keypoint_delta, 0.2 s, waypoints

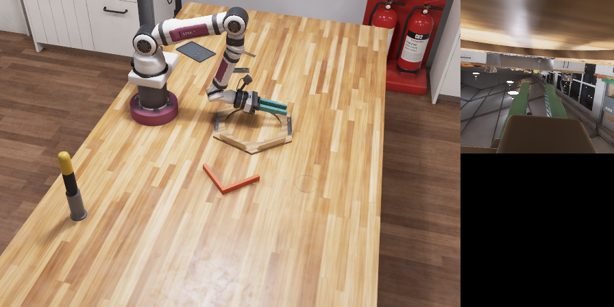R 208 1051 1418, 97 22 -6, 6 0 100, 22. Camera 1107, 1 66 75, 100 -2 0

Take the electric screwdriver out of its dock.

R492496496
